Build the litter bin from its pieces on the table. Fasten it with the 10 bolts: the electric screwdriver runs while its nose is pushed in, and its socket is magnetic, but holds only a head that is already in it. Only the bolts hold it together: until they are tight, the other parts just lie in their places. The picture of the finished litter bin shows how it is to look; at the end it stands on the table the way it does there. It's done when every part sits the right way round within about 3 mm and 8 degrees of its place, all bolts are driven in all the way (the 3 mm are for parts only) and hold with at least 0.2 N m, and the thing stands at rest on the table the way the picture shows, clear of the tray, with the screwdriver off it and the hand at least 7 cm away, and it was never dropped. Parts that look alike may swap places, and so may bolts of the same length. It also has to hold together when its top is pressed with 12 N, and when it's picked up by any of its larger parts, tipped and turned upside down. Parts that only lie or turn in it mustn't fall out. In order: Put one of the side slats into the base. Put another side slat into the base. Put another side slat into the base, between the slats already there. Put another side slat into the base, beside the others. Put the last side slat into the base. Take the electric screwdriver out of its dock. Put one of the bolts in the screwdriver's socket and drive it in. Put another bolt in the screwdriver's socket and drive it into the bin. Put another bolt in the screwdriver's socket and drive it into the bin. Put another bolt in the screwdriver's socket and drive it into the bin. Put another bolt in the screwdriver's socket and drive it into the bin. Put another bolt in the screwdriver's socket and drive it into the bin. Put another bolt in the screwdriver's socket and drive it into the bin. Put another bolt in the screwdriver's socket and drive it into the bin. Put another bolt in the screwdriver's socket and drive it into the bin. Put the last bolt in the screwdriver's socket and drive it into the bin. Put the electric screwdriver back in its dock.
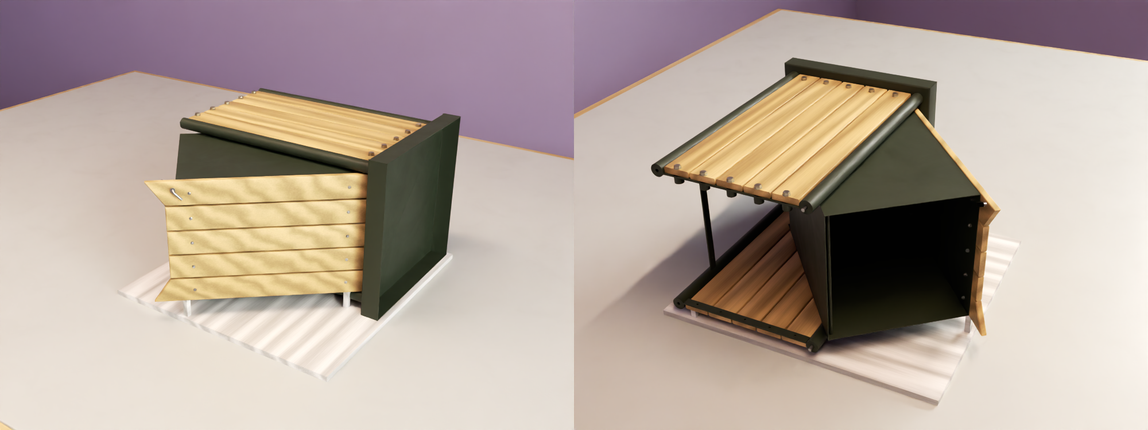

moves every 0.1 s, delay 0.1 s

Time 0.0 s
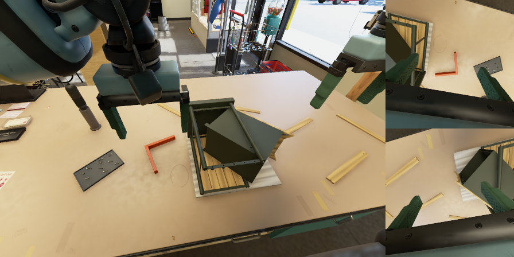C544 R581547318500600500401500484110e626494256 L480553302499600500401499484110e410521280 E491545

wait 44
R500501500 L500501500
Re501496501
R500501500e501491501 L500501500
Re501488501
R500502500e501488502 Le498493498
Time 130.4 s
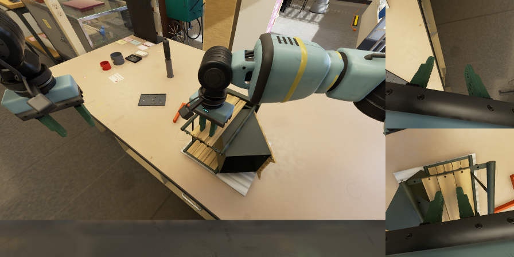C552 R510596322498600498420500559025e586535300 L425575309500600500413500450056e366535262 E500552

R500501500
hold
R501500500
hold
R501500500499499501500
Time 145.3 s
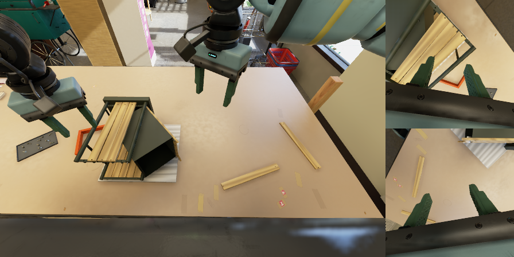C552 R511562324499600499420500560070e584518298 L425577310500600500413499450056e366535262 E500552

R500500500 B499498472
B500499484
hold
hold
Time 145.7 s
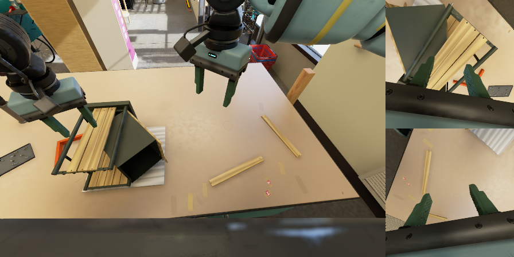C552 R511562323499600499420500560070e584518298 L425577310500600500413499450056e366535262 E500552

hold
hold
hold
hold
hold
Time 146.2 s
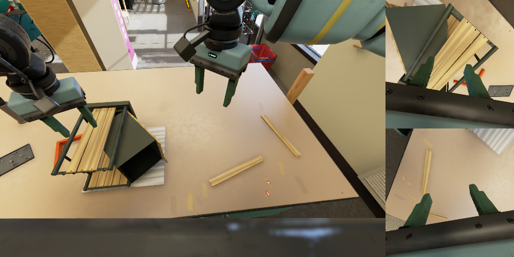C552 R512562323499600499420500560070e584518298 L425577310500600500413500450056e366535262 E500552

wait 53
R502501500
R508504501500498500500
R516509502500495500503
R527515503500492500500
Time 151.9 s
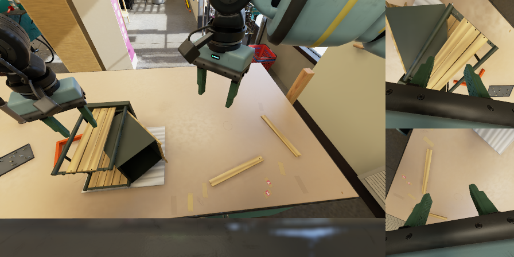C552 R515564324499600499418500557071e588520298 L425577310500600500413500450056e366536262 E500552

R535520503500490500496
R540522503500488500500
R542522503500487500495
R543522503500488500500e534513483
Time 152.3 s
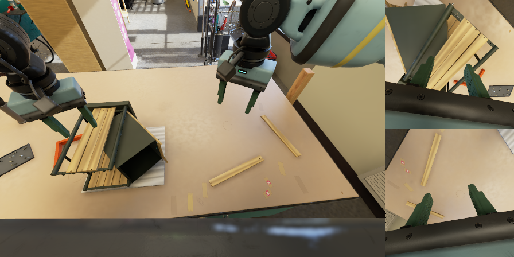C552 R529572325499600500410500544066e598525295 L425577310500600500413500450056e366535262 E500552

R542522503500488500500 Le500500500
R541523503500487500500e529512482
R541527503500487499497
R541521503501488500507
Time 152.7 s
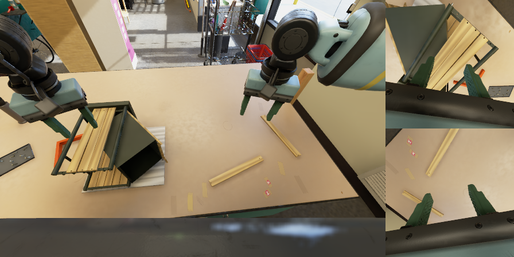C552 R548582327499600500403500526063e612532287 L425578310500600500413500450056e366536262 E500552

R543524501500488500500
R542523503500488500500
R542523505500488499497
R542523505500487499500
